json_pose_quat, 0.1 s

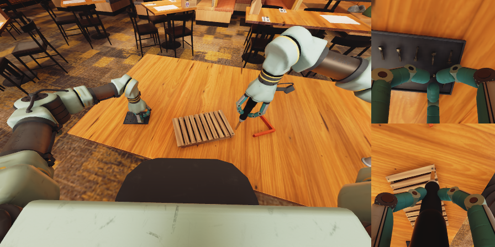R 441 -244 219, 2 0 -100, -86 50 -1, 22, tips 0 -20 146, 14 8 146, -19 11 146. L 558 269 12, 0 0 -100, 61 -80 0, 12, tips 0 14 132, 12 -7 132, -12 -7 133. Base. Camera 100 1 599, 58 1 -81, 2 -100 0
{"right": {"position": [0.441, -0.244, 0.219], "rotation": [0.008, -0.499, 0.867, -0.004], "gripper": 0.022, "thumb": [0.000, -0.020, 0.146], "index": [0.014, 0.008, 0.146], "middle": [-0.019, 0.011, 0.146]}, "left": {"position": [0.558, 0.269, 0.012], "rotation": [0.001, -0.948, -0.319, -0.002], "gripper": 0.012, "thumb": [0.000, 0.014, 0.132], "index": [0.012, -0.007, 0.132], "middle": [-0.012, -0.007, 0.133]}, "base": [0.000, 0.000, 0.000]}

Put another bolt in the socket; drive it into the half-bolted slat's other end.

{"right": {"position": [0.440, -0.244, 0.220], "gripper": 0.008, "thumb": [-0.002, 0.002, 0.134], "index": [-0.006, -0.003, 0.133], "middle": [0.007, -0.006, 0.128]}, "left": {"position": [0.558, 0.268, 0.003], "rotation": [0.000, -0.948, -0.319, -0.003]}}
